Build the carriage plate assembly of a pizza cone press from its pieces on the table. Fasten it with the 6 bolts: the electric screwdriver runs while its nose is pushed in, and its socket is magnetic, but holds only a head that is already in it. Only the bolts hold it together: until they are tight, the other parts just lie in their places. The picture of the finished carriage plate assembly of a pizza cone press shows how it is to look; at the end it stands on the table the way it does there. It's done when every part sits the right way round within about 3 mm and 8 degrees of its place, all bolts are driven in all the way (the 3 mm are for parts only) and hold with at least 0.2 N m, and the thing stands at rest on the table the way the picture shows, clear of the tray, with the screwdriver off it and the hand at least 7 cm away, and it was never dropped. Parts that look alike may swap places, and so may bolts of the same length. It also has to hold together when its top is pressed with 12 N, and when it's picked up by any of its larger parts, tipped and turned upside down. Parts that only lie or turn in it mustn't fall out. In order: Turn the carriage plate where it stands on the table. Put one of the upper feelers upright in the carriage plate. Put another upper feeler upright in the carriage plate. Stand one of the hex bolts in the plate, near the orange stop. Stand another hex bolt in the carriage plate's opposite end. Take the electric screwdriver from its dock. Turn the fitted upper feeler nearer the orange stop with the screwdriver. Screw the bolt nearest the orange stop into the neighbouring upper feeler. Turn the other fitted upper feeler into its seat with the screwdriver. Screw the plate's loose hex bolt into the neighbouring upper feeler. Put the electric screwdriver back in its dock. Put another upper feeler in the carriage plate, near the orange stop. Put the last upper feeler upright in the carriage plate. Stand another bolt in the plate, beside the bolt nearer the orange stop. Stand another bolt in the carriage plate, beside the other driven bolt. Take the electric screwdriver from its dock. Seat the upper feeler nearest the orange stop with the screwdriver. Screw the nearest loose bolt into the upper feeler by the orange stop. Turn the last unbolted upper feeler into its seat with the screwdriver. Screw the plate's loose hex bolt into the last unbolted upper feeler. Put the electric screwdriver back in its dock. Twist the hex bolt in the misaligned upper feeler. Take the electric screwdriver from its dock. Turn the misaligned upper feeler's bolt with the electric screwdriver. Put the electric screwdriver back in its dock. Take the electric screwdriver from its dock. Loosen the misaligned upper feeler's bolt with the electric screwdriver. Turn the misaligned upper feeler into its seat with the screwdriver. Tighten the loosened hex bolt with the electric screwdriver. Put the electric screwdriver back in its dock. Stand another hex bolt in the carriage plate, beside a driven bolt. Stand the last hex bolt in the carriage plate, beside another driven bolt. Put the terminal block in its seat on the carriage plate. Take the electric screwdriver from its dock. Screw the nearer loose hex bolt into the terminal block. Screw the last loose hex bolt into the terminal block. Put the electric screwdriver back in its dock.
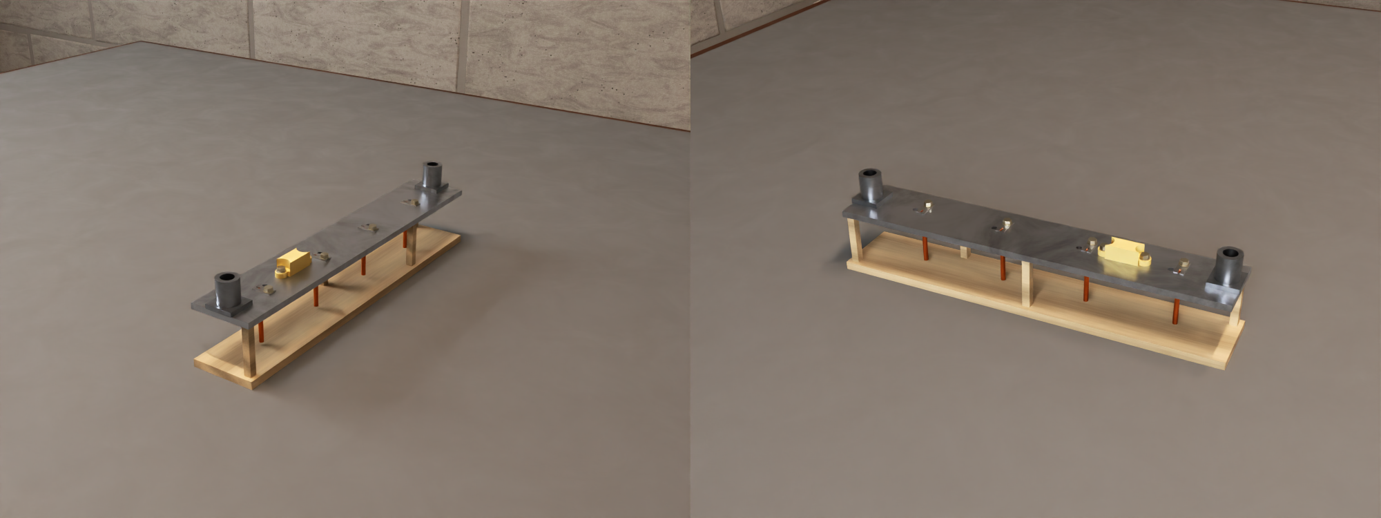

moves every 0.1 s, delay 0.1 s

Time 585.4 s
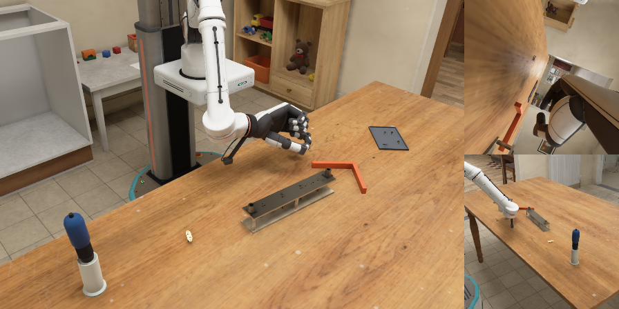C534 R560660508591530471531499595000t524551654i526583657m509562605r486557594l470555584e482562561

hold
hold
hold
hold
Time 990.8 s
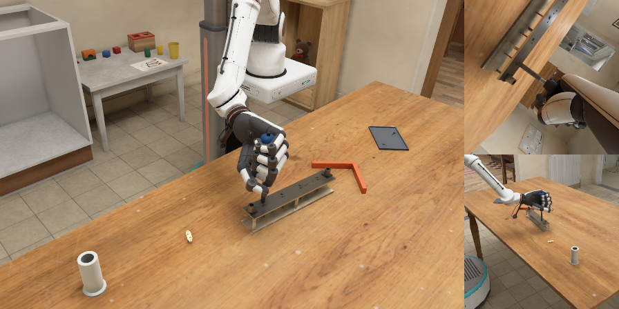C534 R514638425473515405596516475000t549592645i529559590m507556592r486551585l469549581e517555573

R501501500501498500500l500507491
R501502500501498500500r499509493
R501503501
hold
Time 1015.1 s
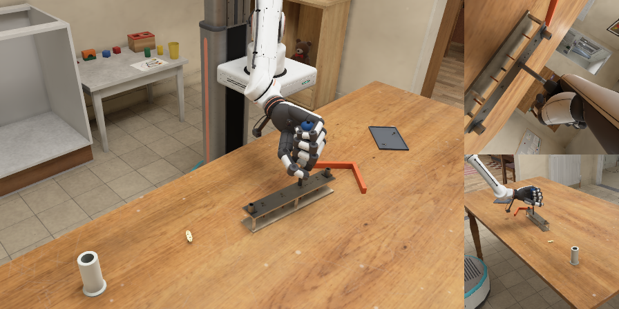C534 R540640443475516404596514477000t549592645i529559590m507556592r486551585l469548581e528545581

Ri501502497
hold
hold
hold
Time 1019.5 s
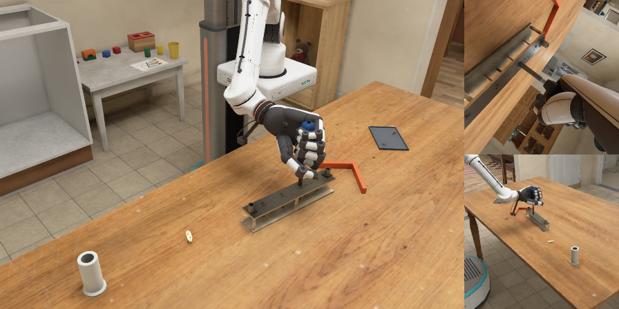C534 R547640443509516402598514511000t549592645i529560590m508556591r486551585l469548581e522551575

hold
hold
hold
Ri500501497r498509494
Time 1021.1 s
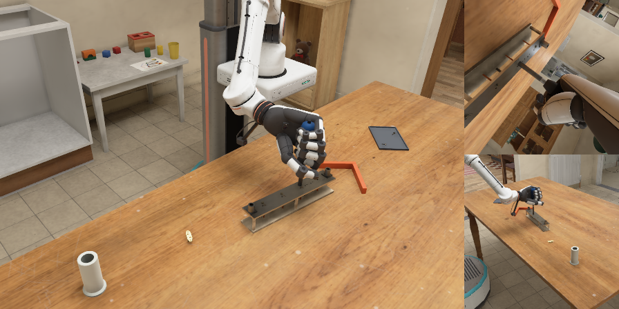C534 R548640443509516402598514512000t549592645i529560590m507556592r486551585l469549581e522551575

Rl499507491
hold
hold
Ri499502498m500510494
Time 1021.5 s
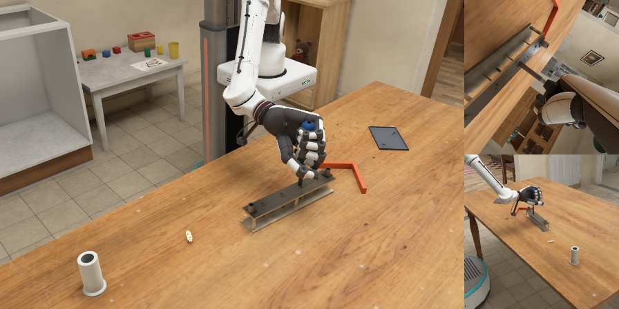C534 R548640443509516402598514512000t549592645i529559590m507556592r486551585l469549581e522551575

hold
hold
hold
hold
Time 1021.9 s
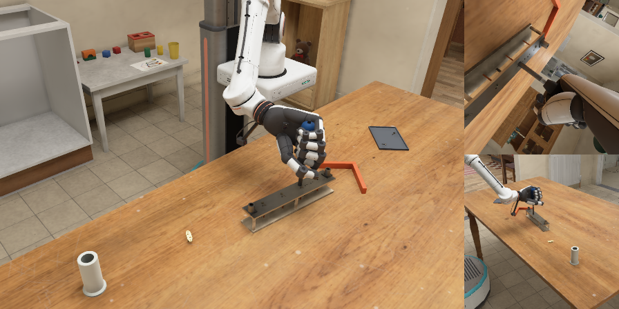C534 R548640443509516402598514512000t549592645i529560590m508556592r486551585l469549581e522551575

Ri501501497
hold
hold
hold
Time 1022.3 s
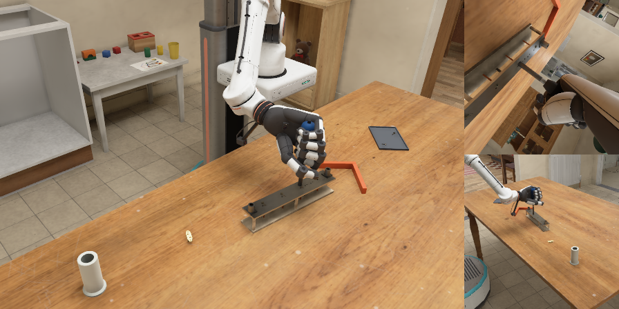C534 R548640443509516402598514512000t549592645i529560590m508556592r486551585l469549581e522551575

hold
Rr499509492
hold
hold
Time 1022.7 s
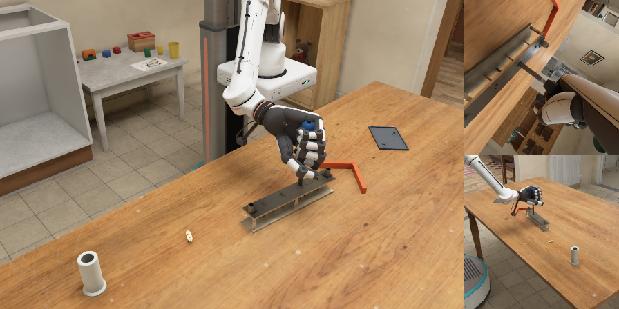C534 R548640443509516402598514512000t549592645i529560590m508556592r486551585l469549581e522551575

hold
Ri500501498
Rr499509493l500507491
hold
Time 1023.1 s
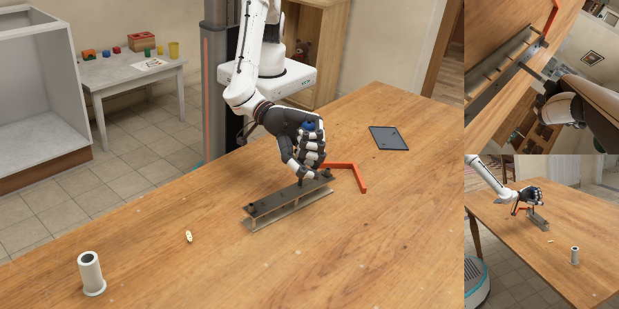C534 R548640443509516402598514512000t549592645i529560590m508556592r486551585l469548581e522551575

hold
hold
hold
hold
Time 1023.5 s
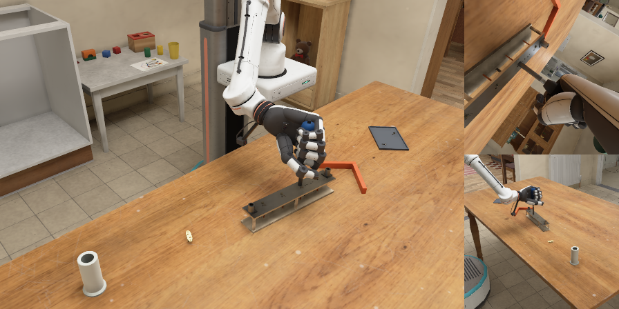C534 R548640443509516402598514512000t549592645i529559590m508556592r486551585l469549581e522551575

hold
hold
hold
hold
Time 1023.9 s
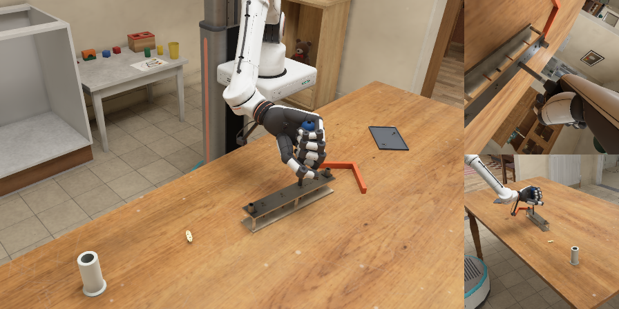C534 R548640443509516402598514512000t549592645i529559590m508556592r486551585l469549581e522551575

hold
Rl499507492
Rm500509494
hold
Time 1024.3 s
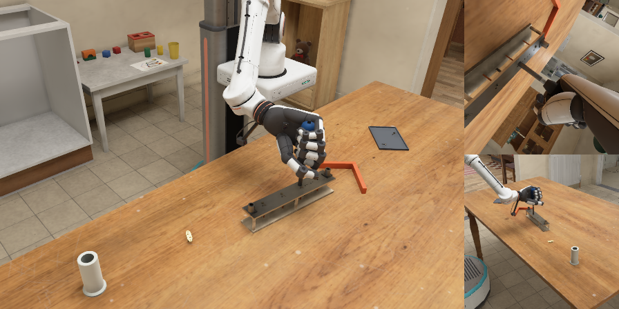C534 R548640443509516402598514512000t549592645i529559590m508556592r486551585l469549581e522551575

R501502501497498500500
R504502501497493500500
R507502501498489500500
R509502501498486500500
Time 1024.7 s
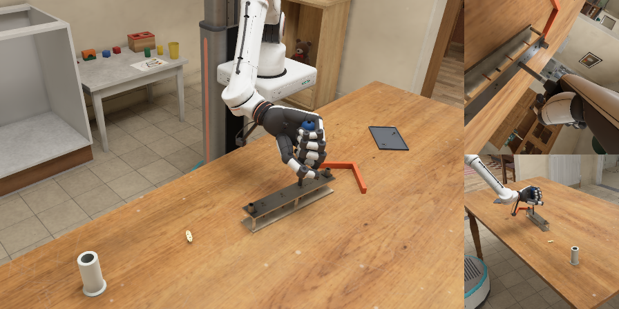C534 R549640443514515402598514516000t549592645i529559590m508556591r486551585l469548581e521552574

R508502501498487500500
R505503501498492500500
Rl500507491
hold
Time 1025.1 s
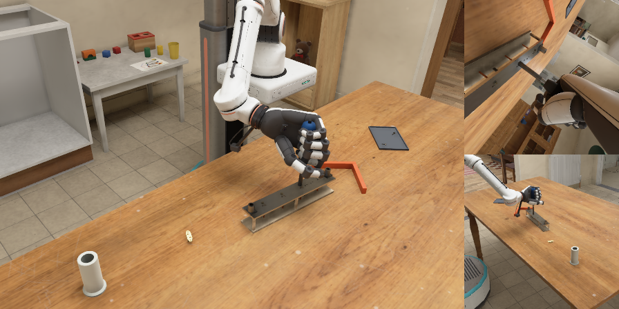C534 R552640443530516406594514532000t549592645i529560590m508556592r486551586l469549582e519557570

hold
hold
R502502501497497500500
R506502502497491500500m499509494
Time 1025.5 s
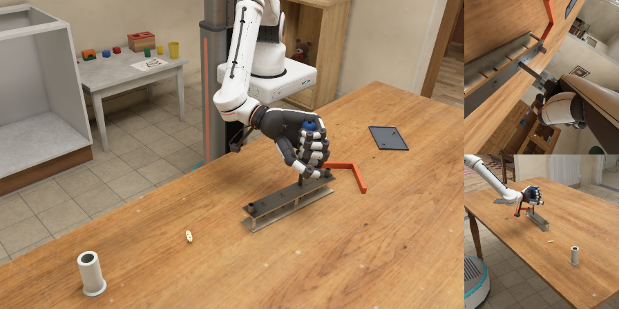C534 R552640443530516406594514532000t549592645i529560590m508556592r486551585l469549581e519557570

R509503503497486499500i499502497
R509503504498483499500
R508503504498486499500
R504503502497493499500
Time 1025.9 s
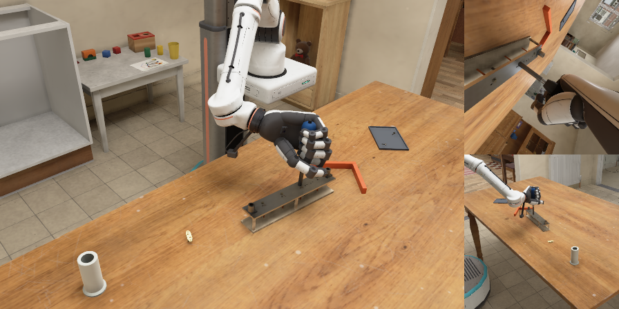C534 R556640445543516411588514546000t549592645i529560590m507556592r486551585l469549581e517564566

hold
R501502501i501501497l499507491
hold
hold
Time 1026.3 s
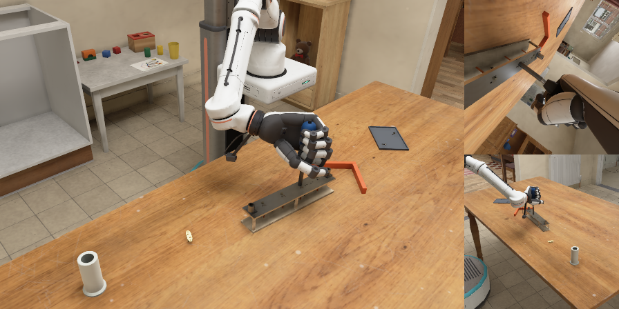C534 R557640446551516416584513553000t549592645i529560590m507556592r486551585l469549581e516566565

hold
hold
hold
hold
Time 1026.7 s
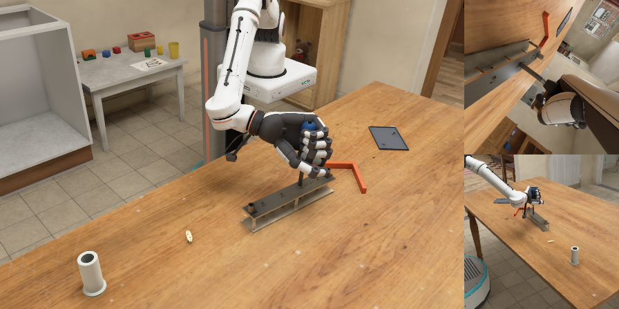C534 R557640446551516416584514553000t549592645i529560590m507556592r486551585l469548581e516566565

hold
hold
Rm500510494
hold
